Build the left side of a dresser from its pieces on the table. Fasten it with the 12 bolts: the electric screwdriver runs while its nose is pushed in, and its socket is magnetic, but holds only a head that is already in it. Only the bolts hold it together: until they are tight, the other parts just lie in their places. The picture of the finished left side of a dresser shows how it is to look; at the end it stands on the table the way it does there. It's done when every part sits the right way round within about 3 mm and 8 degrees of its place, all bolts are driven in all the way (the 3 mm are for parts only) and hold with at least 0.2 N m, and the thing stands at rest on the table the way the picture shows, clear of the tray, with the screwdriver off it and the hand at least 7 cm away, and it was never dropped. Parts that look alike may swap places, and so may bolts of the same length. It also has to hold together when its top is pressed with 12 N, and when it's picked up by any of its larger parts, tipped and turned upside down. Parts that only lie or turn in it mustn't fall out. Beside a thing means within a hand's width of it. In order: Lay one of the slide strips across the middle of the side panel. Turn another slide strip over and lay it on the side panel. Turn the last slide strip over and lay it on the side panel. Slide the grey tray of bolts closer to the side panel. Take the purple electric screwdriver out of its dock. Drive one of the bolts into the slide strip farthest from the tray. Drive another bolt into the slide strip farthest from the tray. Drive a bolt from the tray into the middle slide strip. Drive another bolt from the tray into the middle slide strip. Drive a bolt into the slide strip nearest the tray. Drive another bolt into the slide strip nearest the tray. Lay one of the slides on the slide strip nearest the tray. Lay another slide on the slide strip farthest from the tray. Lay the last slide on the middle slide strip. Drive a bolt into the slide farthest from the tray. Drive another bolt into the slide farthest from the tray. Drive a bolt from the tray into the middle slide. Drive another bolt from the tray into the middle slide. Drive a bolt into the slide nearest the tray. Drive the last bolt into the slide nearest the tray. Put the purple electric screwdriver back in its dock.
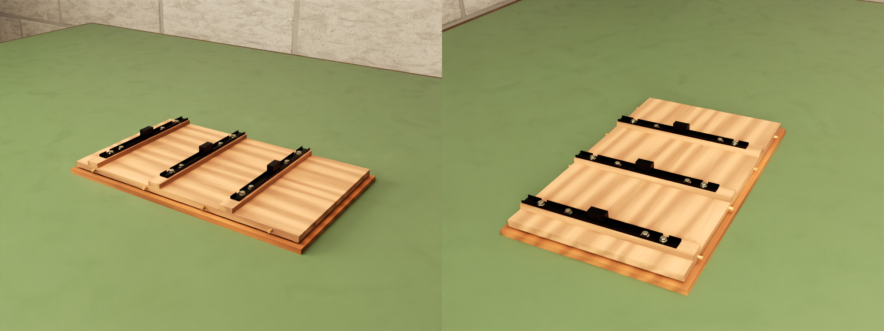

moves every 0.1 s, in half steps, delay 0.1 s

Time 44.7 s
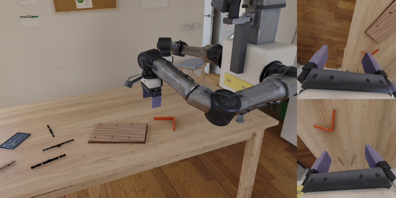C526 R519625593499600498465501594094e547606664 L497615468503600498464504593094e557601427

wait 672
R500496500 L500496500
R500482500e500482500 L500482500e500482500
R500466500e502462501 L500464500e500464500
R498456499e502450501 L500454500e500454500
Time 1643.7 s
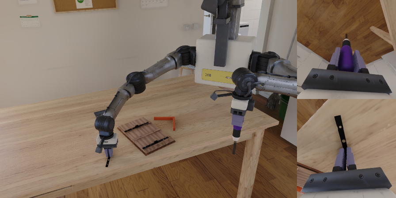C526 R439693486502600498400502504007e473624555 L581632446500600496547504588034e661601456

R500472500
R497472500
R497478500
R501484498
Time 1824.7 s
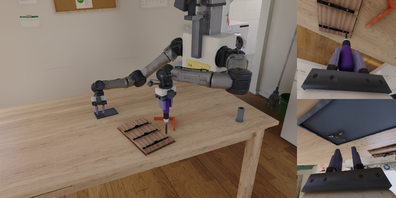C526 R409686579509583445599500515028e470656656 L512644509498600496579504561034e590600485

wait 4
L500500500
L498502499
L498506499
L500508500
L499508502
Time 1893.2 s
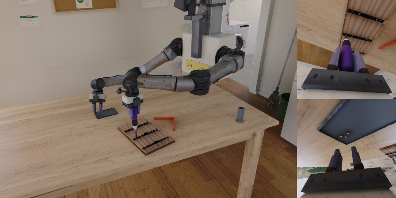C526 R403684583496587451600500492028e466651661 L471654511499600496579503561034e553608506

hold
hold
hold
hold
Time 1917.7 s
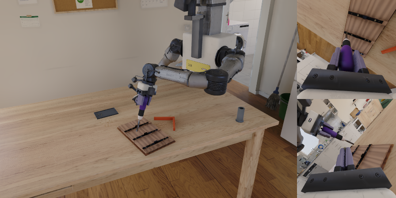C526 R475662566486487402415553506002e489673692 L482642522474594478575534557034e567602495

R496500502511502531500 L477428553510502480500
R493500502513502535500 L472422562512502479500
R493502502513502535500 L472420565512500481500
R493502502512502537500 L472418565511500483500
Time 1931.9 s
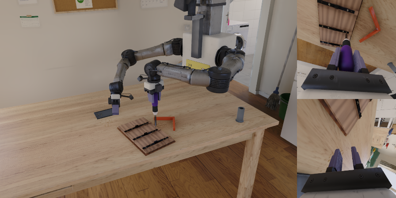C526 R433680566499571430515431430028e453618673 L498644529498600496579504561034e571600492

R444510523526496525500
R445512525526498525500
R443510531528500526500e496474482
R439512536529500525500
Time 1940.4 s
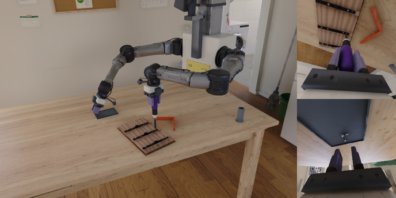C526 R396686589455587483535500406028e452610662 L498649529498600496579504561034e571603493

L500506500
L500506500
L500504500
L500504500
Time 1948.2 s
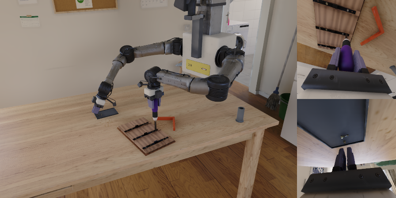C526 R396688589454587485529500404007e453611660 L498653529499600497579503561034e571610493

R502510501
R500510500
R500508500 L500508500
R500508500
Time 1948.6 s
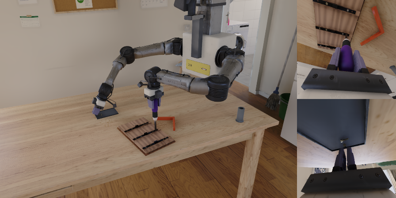C526 R396690589453587486528500404007e453612659 L498653529499600497579503561034e571611493

R502510501
R502510501
R500510500 L502508501
R499508502
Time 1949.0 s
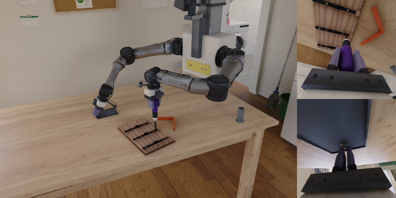C526 R396691589453587486528500404007e453613659 L498653529499600497579503561034e571611493

R500500500
L500508500
hold
hold
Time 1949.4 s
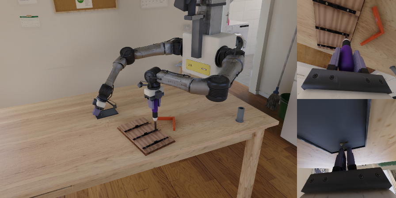C526 R396691589453587486528500404007e453613659 L498654529499600497579503561034e571611493

hold
hold
hold
L500508500
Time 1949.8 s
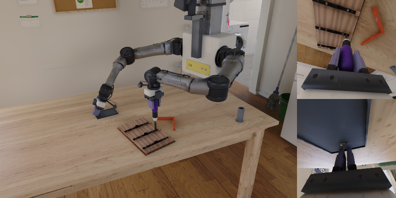C526 R396691589453587486528500404007e453613659 L498654529499600497579503561034e571611493

R499500502500500500497
hold
hold
R502500501500500500506
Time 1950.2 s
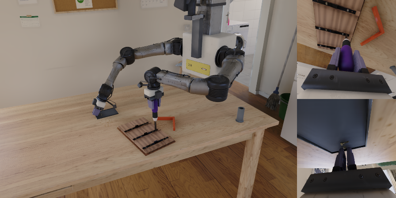C526 R396691589453587486528500404007e453613659 L498654529499600497579503561034e571611493

hold
R502500501500500500497
hold
hold
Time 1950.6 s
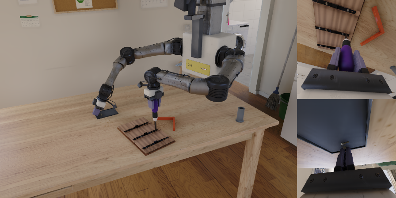C526 R396691589453587486528500404003e453613659 L498654529499600497579503561034e571611493

R500500500500500500506
R500496500
R501490498
R502480501
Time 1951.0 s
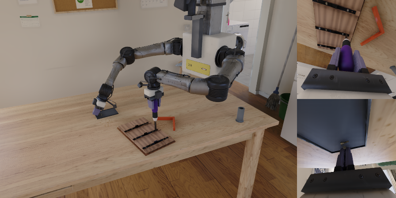C526 R396690589453587486528500404002e453612660 L498654529499600497579503561034e571611493

R502474501
R499468502
R500474500
R500486500
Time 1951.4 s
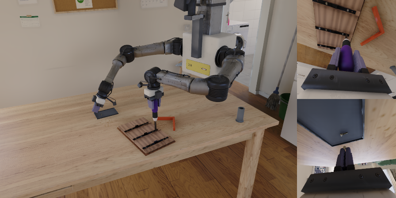C526 R396684589453587486528500404002e452609662 L498654529499600497579503561034e571611493

L500510500
hold
hold
hold
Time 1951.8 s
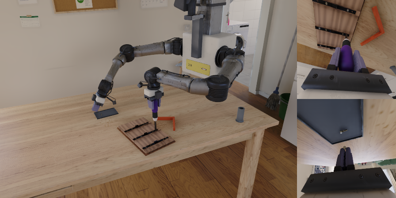C526 R396684589453587486528500404002e452609662 L498654529499600497579503561034e571611493

hold
hold
hold
hold
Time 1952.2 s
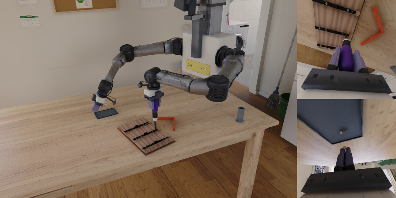C526 R396684589453587486528500404002e452609662 L498654529499600497579503561034e571611493

hold
hold
hold
hold
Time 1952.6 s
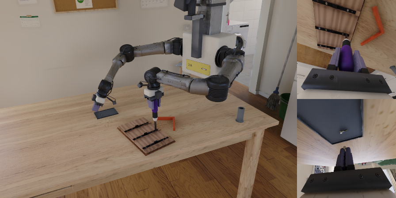C526 R396684589453587486528500404002e452609662 L498654529499600497579503561034e571611493

hold
hold
hold
hold
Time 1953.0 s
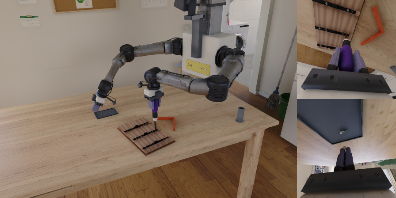C526 R396684589453587486528500404002e452609662 L498654529499600497579503561034e571611493

hold
hold
hold
hold
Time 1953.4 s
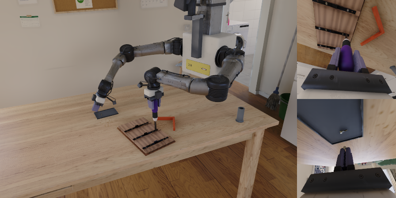C526 R396684589453587486528500404002e452609662 L498654529499600497579503561034e571611493

hold
hold
hold
hold
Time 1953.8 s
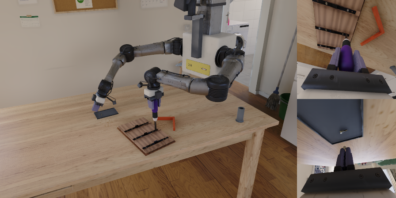C526 R396684589453587486528500404002e452609662 L498654529499600497579503561034e571611493

hold
R502500501
R503496500 L500506500
R507490498498502496500 L500504500
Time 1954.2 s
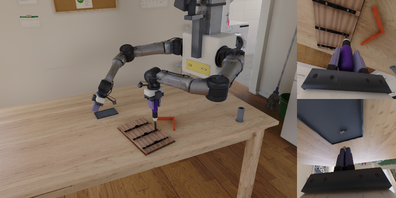C526 R396684589453587486528500404002e452609662 L498654529499600497579503561034e571611493

R514486495493502489500 L501502498
R523484493487504485500 L500500497
R533486490482504478500 L498500499498500499500
R543488488480504474500 L494500498500500497500
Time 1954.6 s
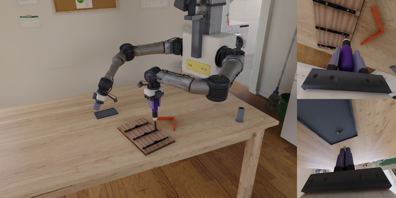C526 R401681587463590479525488404002e452608665 L498653529499600497579503561034e570610493

R547490486478504473500 L489500491503500492500
R546492483476506472500 L483502486507500488500
R545492484478506470500 L476504482511500483500
R542490485478504470500 L472506478513500480500
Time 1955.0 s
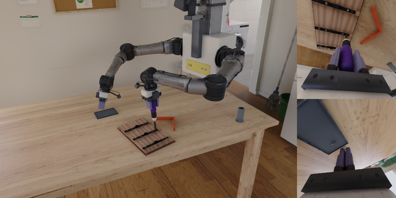C526 R411679584481592465517468407002e452609671 L494653526508600503579491561034e566611496

R542492485476504472500e503508522 L470508477513500477500
R542492485476506472500 L470508479512500479500
R544490483476506472500 L476510482509500482500
R545490484476504472500 L484508485507500488500
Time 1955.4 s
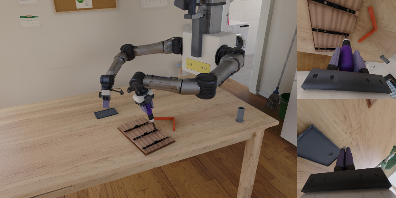C526 R420677581498587450504450413002e453612676 L488655522524596514576472559034e557611502

R547486486476504472500 L490502490503500492500
R547486486476506472500 L492494494501500496500e487486507
R545486484476506472500e506524522 L495484496
R542486485476504472500 L498472496
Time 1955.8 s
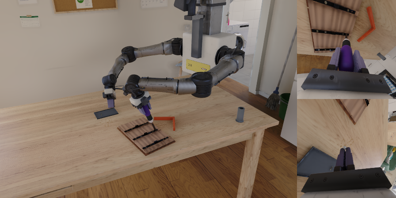C526 R430675578513576436489437423002e454617681 L487655521528594517574467558034e554609504

R541484484476504472500 L497466498
R544492486476504472500 L497472500e497472500
R545488487476506472500 L500472503
R544484486476506472500 L500480500e500476500
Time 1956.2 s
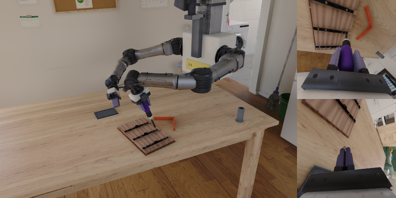C526 R439672575525559423472429436002e456623685 L487648521528595516575468558034e554603504

R545482484476504472500
R544484483476504472500
R542488485476506472500
R541488486476506472500
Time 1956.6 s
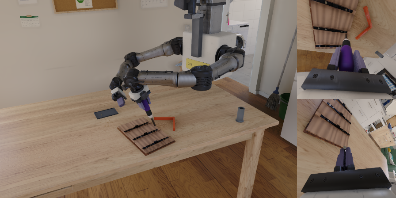C526 R449669571532539414454427450002e459631688 L487648521528595516575468558034e554602504

R540486488476506472500
R543482488476504472500
R541484486476504472500
R539486485476506472500
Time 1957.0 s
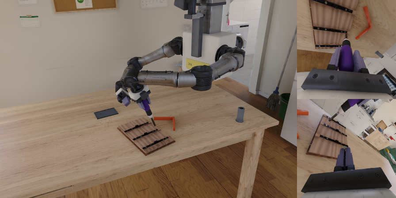C526 R458666569534517408437431464002e464642689 L487647521528595516575468558034e554602504

R538486487476506472500
R535486487478504473514
R531488489480504477506
R525488491485504481500
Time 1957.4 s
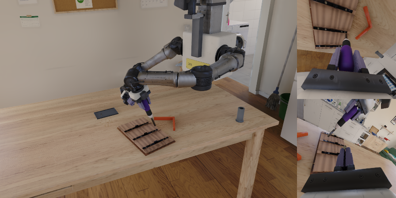C526 R466663566532495405423440477004e472655689 L487647521528595516575468558034e554602504

R516490495488504486500
R510494497493502492497
R506498499497500498497
hold
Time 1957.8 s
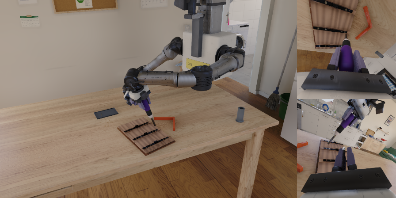C526 R468662565530487405419444482006e475659688 L487647521528595516575468558034e554602504

hold
hold
R500500500500500500497
hold
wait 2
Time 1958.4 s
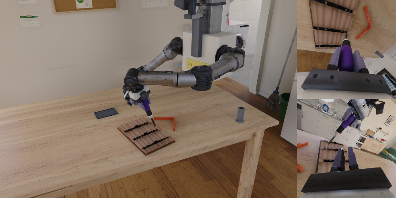C526 R469662565530487405419444482013e475659688 L487647521528595516575468558034e554602504

R498500499500500500497
R498500499500500500497
hold
hold
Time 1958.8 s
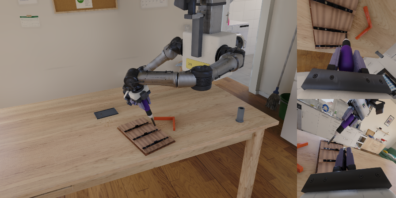C526 R468662565530487405419444482004e475659688 L487647521528595516575468558034e554602504

hold
hold
hold
hold
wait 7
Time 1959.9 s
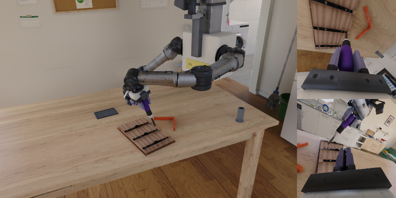C526 R468662565530487405419444482004e475659688 L487647521528595516575468558034e554602504

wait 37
R500500500501500498495 L499492502
R502500501502500494500 L498484509498502503500
R502500501505500486500 L496470522494502508500
R502502501510498480500 L495452536493502512500
R503502502512498474500 L493436548491500515500
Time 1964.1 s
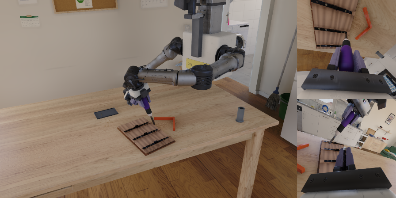C526 R469662565529488405415451480003e474658689 L486643524524596513576473559034e555599504

R503502502516498469500 L490424555489500517500
R506502502519498466500 L489416563488502519500e493446512
R505502504517496465500 L488414564488500519500
R505502504516496467500 L490414565489500517500
